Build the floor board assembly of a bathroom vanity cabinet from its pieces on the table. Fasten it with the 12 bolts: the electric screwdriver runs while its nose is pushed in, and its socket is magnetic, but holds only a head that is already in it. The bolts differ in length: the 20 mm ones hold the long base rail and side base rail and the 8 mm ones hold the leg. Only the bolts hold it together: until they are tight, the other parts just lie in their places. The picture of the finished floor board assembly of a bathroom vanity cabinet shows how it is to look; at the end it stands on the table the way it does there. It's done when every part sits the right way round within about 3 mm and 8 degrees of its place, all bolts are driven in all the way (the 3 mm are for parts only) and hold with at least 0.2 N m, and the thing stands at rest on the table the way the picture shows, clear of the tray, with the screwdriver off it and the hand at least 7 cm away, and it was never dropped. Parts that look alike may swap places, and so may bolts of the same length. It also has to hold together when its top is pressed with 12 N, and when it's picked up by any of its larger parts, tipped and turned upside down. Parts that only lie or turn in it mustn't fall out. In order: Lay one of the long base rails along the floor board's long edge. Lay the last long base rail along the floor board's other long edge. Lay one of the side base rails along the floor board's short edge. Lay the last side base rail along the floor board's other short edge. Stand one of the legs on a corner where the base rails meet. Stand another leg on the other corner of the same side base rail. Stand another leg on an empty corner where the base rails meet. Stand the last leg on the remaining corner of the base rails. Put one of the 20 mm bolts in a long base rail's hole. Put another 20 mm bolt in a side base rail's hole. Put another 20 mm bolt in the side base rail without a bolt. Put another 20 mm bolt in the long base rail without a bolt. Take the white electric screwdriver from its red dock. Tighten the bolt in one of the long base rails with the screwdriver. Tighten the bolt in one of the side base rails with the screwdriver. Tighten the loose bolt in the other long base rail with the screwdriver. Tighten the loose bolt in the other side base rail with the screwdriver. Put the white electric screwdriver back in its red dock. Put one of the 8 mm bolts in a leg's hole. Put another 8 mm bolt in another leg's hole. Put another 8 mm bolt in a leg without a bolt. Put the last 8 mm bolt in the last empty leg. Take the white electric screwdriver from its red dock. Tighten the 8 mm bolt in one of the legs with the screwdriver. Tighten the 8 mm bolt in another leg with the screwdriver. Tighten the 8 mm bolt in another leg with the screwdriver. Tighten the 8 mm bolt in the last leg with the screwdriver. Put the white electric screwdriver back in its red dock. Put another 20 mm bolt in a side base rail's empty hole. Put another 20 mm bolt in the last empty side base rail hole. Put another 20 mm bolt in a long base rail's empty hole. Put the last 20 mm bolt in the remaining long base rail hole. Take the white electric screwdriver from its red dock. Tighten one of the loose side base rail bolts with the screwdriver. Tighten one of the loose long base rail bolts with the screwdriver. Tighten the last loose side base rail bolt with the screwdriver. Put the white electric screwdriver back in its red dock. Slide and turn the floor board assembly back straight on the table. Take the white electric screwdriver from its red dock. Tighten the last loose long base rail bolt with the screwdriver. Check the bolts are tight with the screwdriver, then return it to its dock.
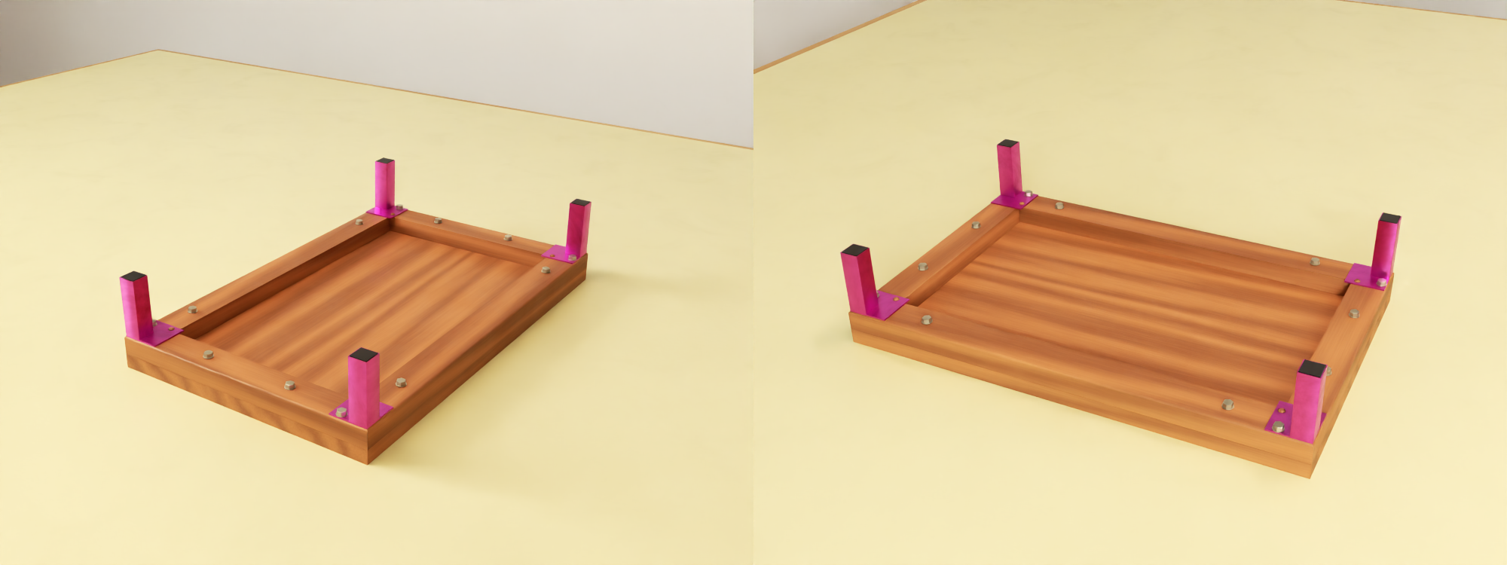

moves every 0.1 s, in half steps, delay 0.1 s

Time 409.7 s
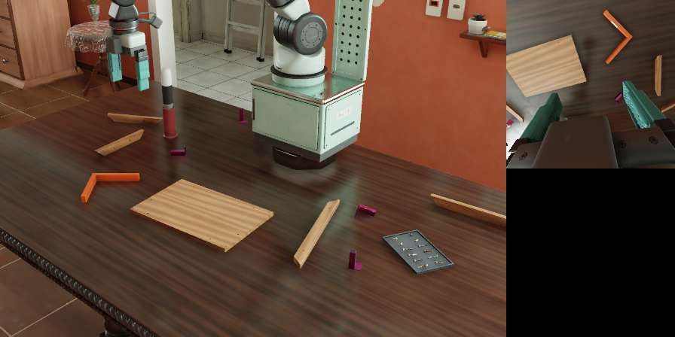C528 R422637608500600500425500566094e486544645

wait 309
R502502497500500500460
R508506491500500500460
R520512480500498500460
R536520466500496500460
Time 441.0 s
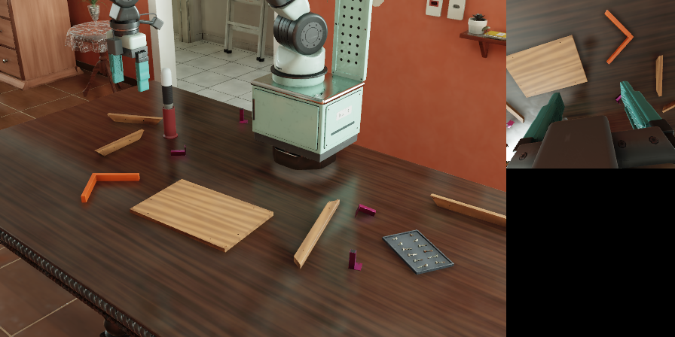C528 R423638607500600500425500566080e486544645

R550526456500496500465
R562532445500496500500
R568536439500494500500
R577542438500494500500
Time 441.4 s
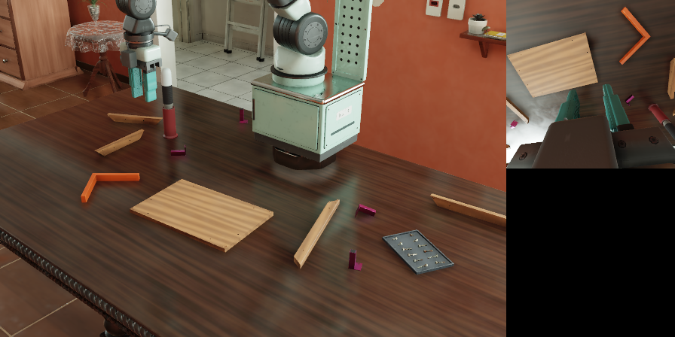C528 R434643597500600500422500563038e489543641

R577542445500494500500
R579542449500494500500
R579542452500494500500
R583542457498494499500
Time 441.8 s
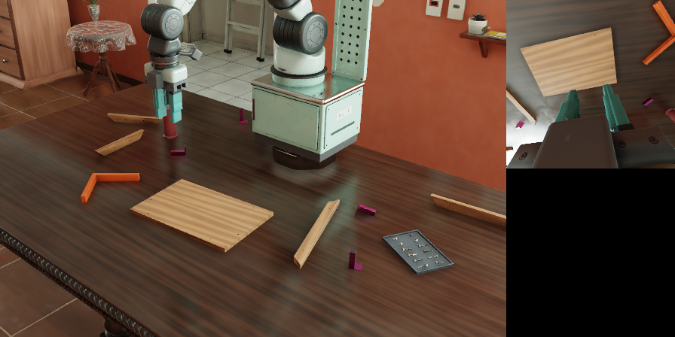C528 R450652586499600500420499560038e493544634

R587544459498494499500
R589542463500494500500
R591542466500494500500
R590540473500494500500
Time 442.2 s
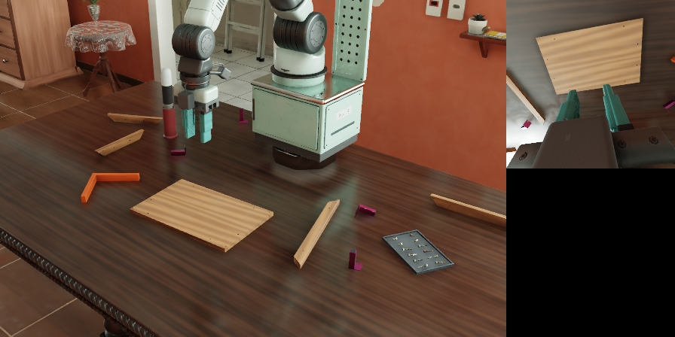C528 R468661577499600500417499556038e498545628

R590544475500494500500
R594546477500494500500
R595546483498494499500
R594544487498494499500
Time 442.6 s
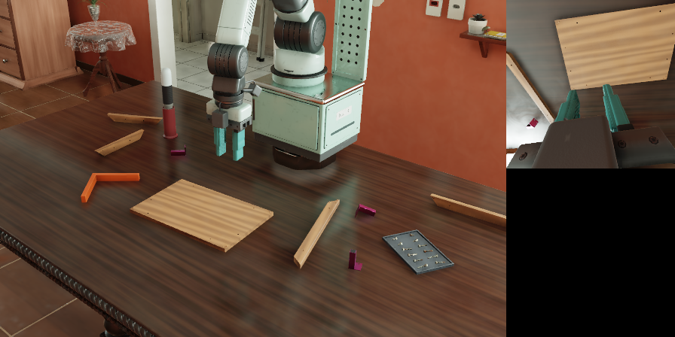C528 R487670572499600500415499552038e504547620

R594544492500494500500
R595546497501494498500
R599548502501494498500
R598550507500494500500
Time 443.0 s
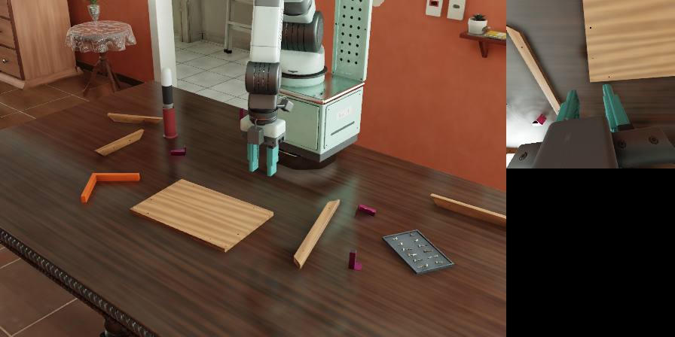C528 R507680571500600500413500549038e513551612

R598550511500494500500
R592548517498494499500
R590548523498492499500
R586548525500492500500
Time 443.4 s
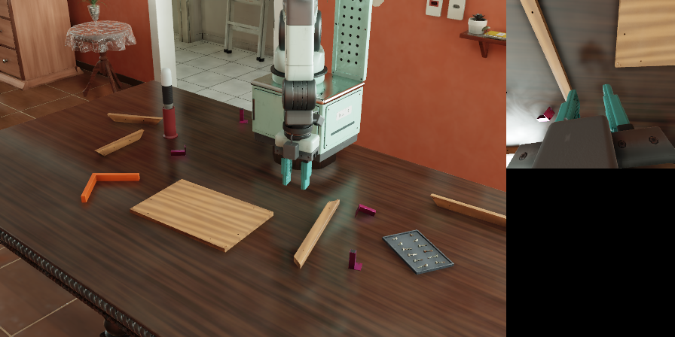C528 R527690573500600500411500545038e525555605

R582548528500494500500
R572542528500494500500
R556534524
R538524518
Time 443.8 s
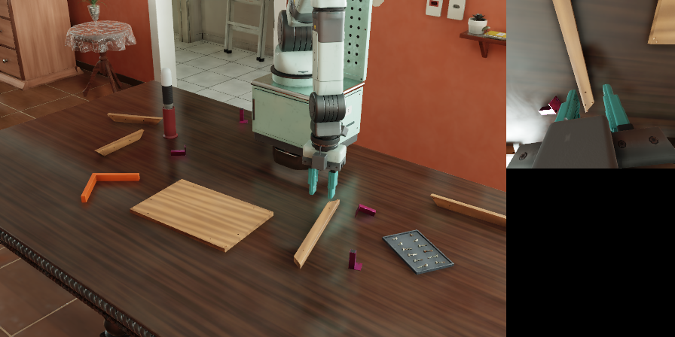C528 R543700579500600500409500540038e539561599

R522514510500498500500
R511506505
hold
hold
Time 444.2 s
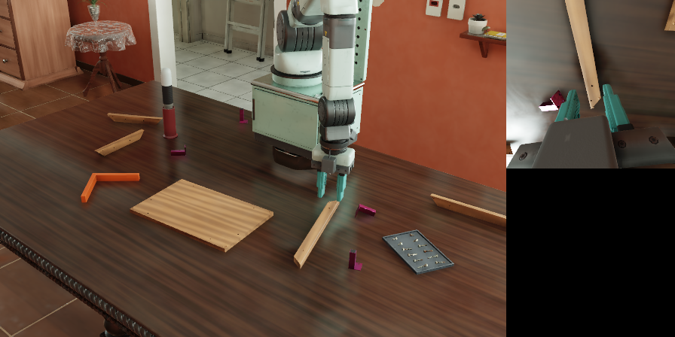C528 R547702581499600500408499540038e544564598

hold
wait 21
R498506499
R498512496
R495520492
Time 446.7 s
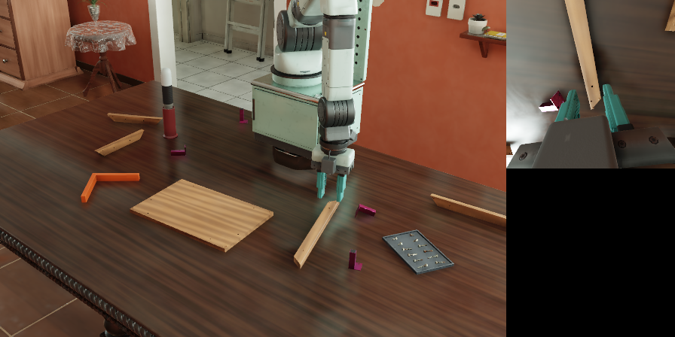C528 R547703581500600500408500540038e544564598

R492528490
R492534490
R495534490
R497530491
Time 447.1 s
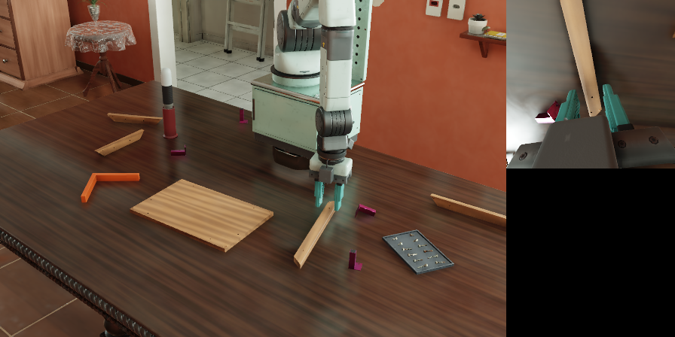C528 R546709579500600500408500540038e543569594

R497522493
R499514497
R500508500
hold
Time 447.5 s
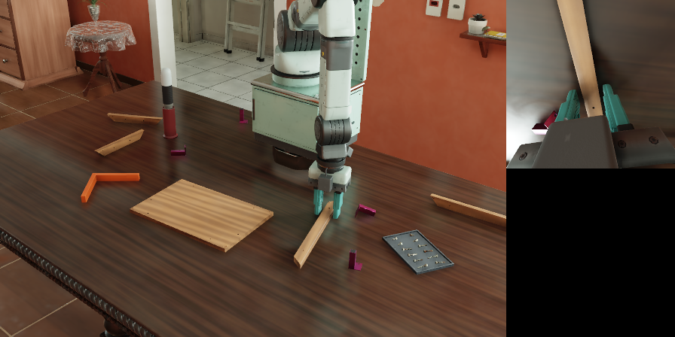C528 R545713578500600500408500540038e543574591

hold
R500500500500500500462
hold
hold
hold
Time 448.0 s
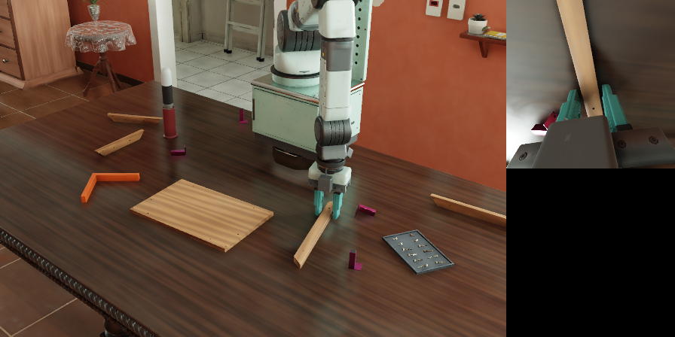C528 R545713578500600500408500540028e543574591

hold
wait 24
R500498500
R500488500
R498476499500498500500
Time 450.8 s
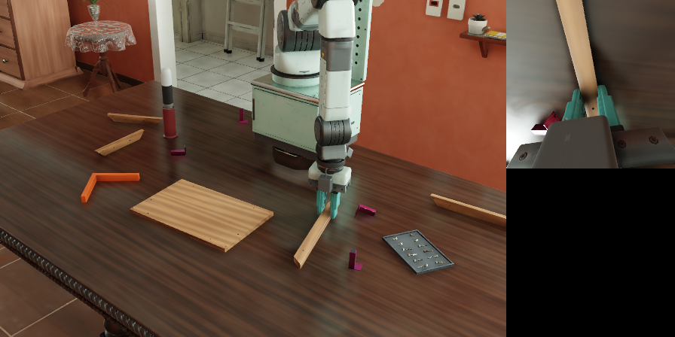C528 R545713578500600500408500540023e543574591

R491462499500496500500
R479454499500492500500
R461454498498484499500
R442464498500476500500
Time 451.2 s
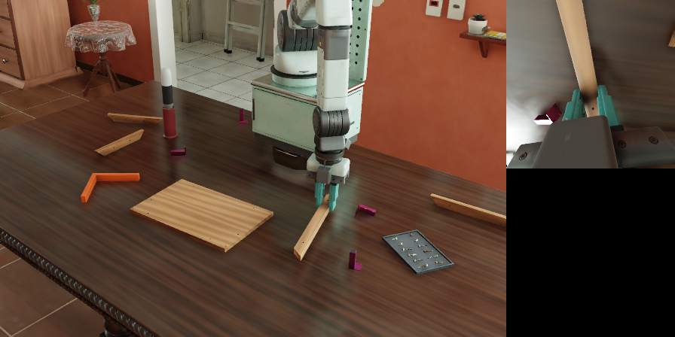C528 R543706577500600500407500537023e541568595

R422480499500468500500
R408490502500464500500
R406496508500462500500
R406496513500462500500
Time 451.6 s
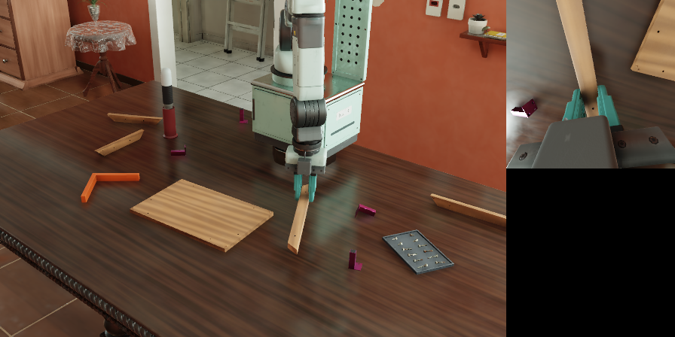C528 R528701578500600500401500516023e526564597

R408496516500462500500
R404494519500462500500
R405496524499462502500
R405498529499462502500
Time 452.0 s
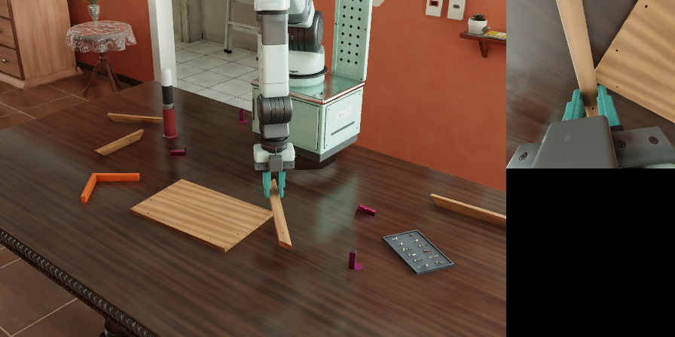C528 R509700581500600500401500488023e508563602

R410498535500460500500
R413496539502460501500
R417494546500462500500
R419492550500462500500
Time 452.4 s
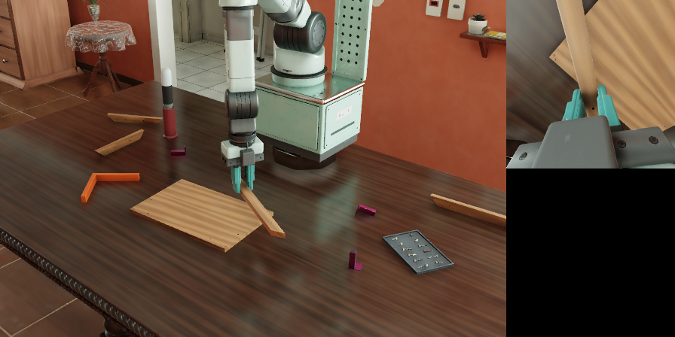C528 R490700588500600500408500460023e492563610

R419494555500462500500
R422496557499462502500
R428498558500462500500
R433500562500462500500
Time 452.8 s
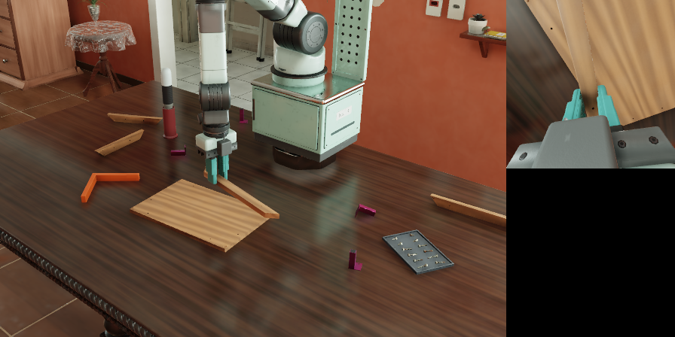C528 R473699599500600500422500437023e478562622

R443506554500468500500
R458514542500476500500
R473520527500486500500
R488522514500494500500
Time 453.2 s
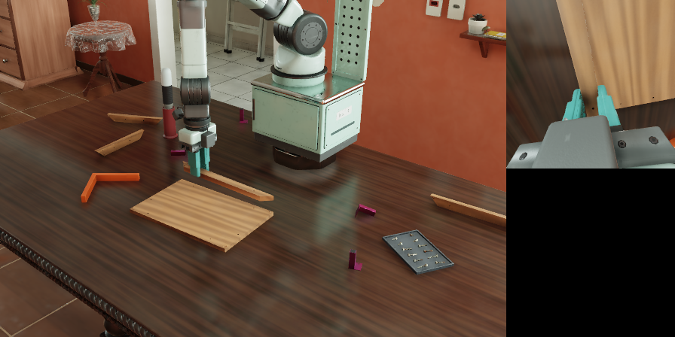C528 R461700610500600500439500421023e468564634

R498520506
R501514503
R500506500
hold
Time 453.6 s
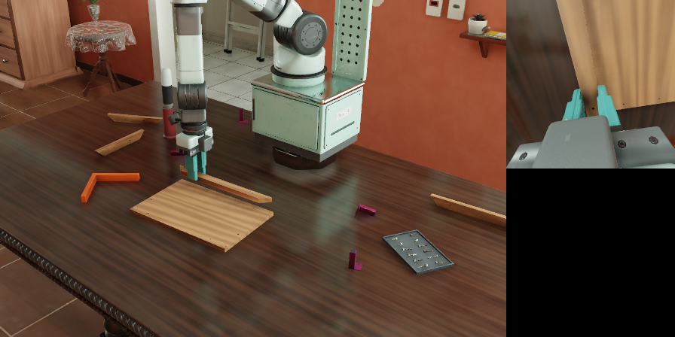C528 R460704612500600501441500419023e466567633

R500500500500498500500
hold
hold
hold
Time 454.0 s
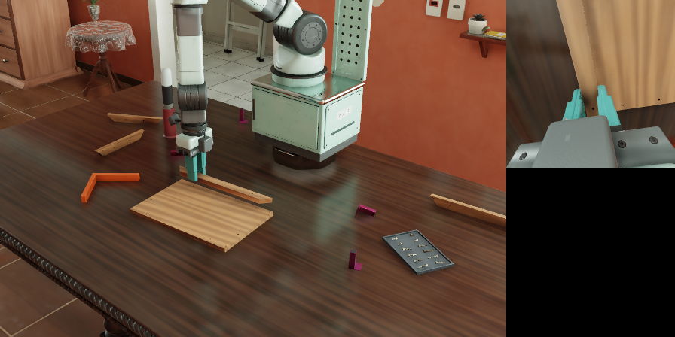C528 R460704612500600501442500418023e466567632

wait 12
R502502497
R505506496
R505510496
R504514498
R502518497
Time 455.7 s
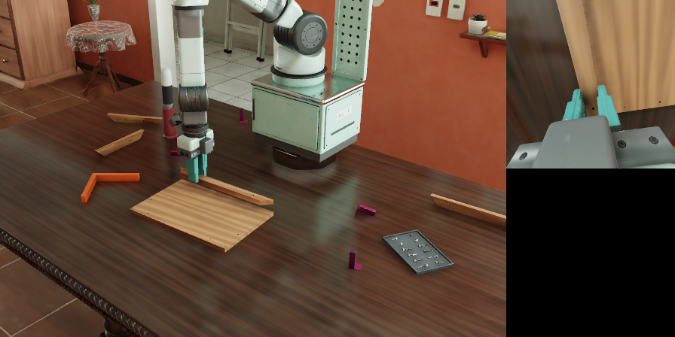C528 R461705611500600501442500418023e467568630

R501518498
R500516500
R500512500
R500508500
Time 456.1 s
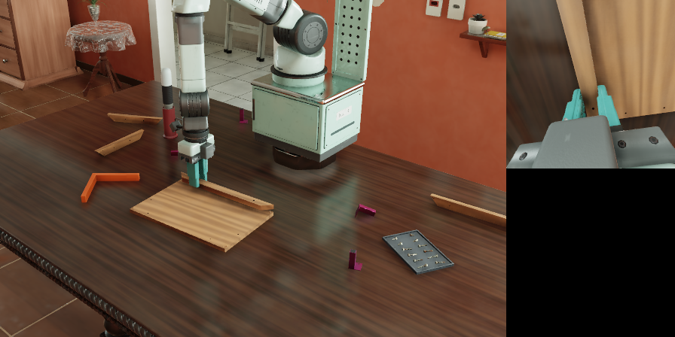C528 R461709611500600501442500419023e467571627

R500506500
R500506500
R498504499
R500504500
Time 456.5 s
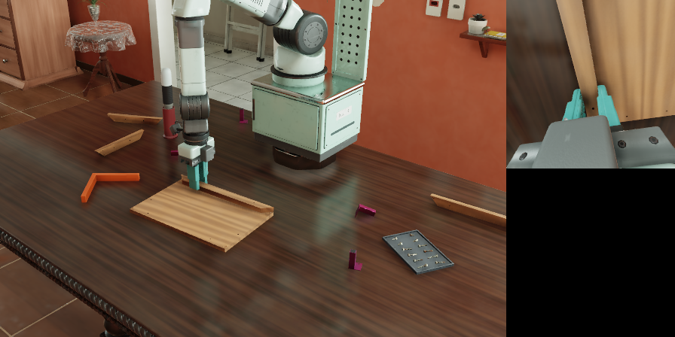C528 R461710611500600500442500419023e467572625

R500504500
hold
R498502499
hold
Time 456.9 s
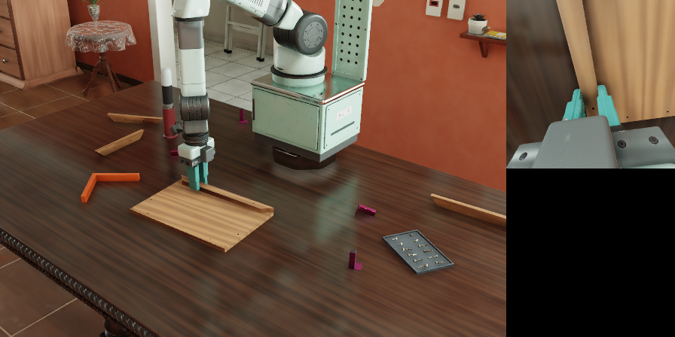C528 R461711611500600500442500419023e467572625

hold
hold
hold
hold
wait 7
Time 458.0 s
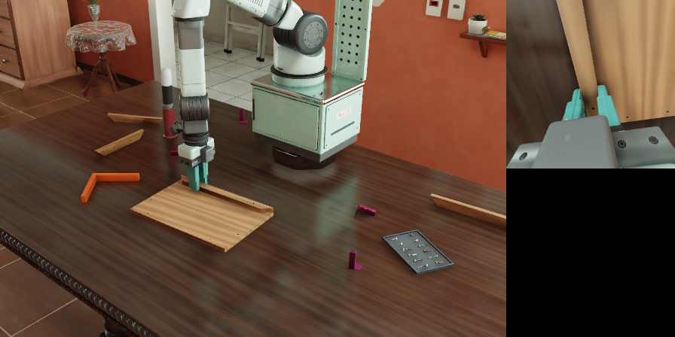C528 R461711611500600501442501419023e467572625

hold
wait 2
R498504499500500500515
R498502499500500500511
hold
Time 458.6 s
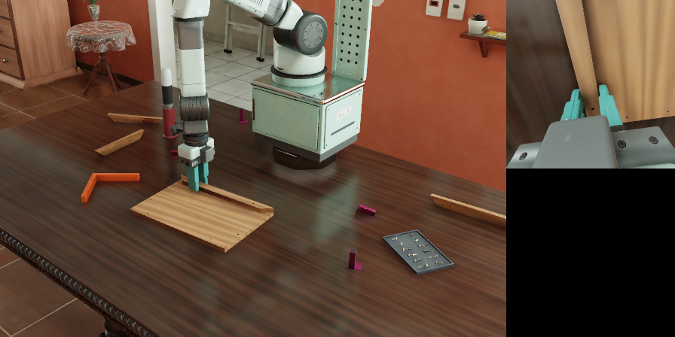C528 R461711611500600501442501419034e467572625

R500498500
hold
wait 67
R500498500
R502490501
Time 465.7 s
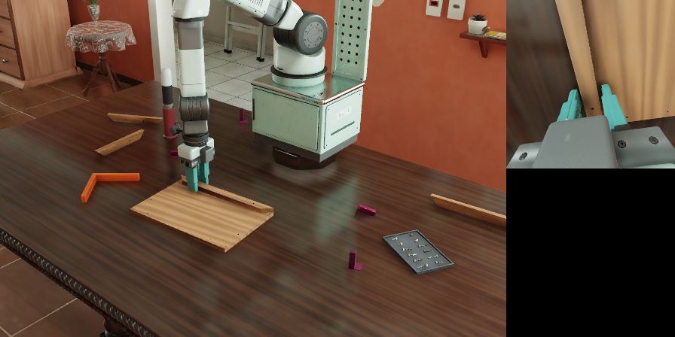C528 R461711611500600501442501419034e467572625

R503480499
R505470492
R513466480500500500504
R523470465
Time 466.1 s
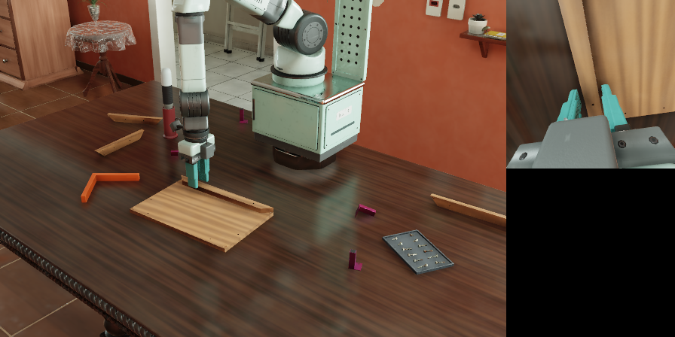C528 R461707610500600501442500419034e467569628

R537476448
R552486431
R566492421e536500452
R570496422
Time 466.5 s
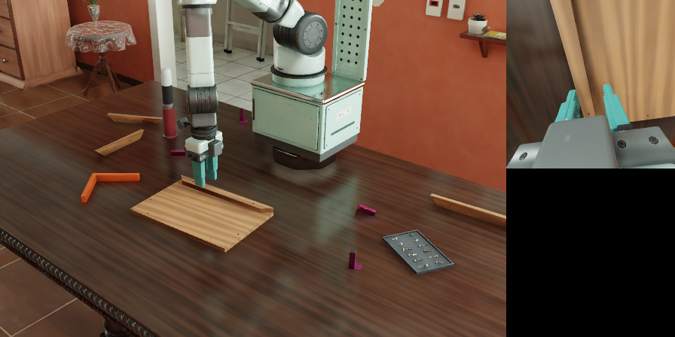C528 R468702600500600501442501419038e472566625

R575498425
R579500430
R580500435
R587500437
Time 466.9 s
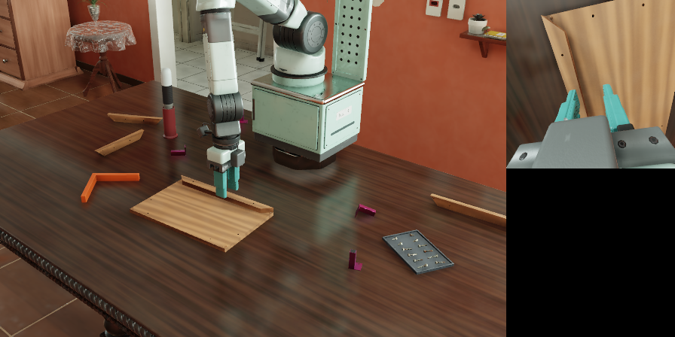C528 R484702585500600501442501419038e481567614

R588500443
R593498446
R595498450498502499500
R596500455
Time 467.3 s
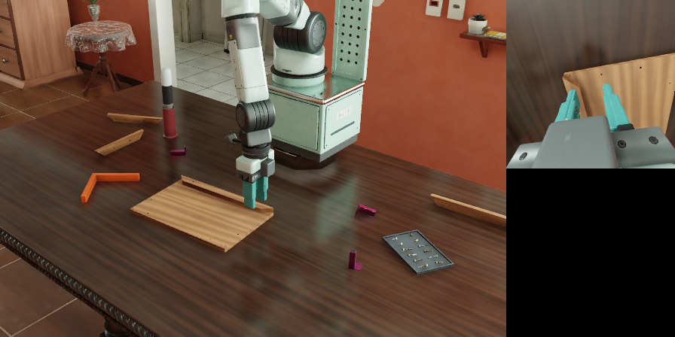C528 R502701572500600501442501419038e493569604

R599502462
R605500468
R607498475
R610496481
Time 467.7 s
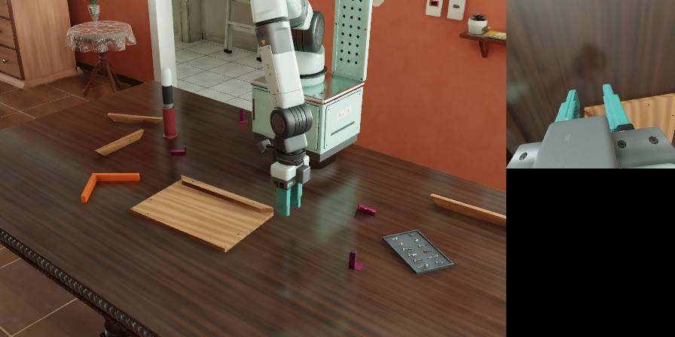C528 R523701564500600500441500419038e507570597

R610496486
R605498492
R606500498
R605498504
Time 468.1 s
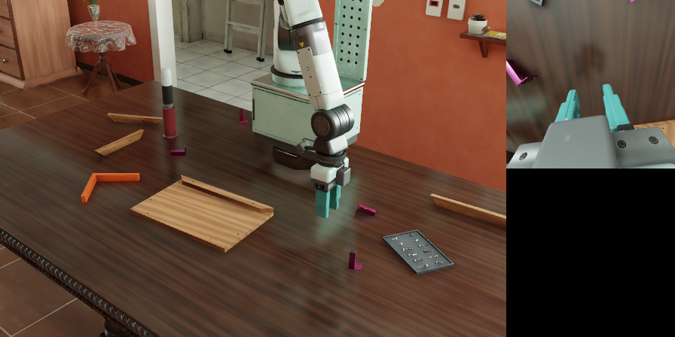C528 R545701560500600500441500419038e523571593

R608496506500500500500
R608498511
R611500517
R605502523500502500500e569510504
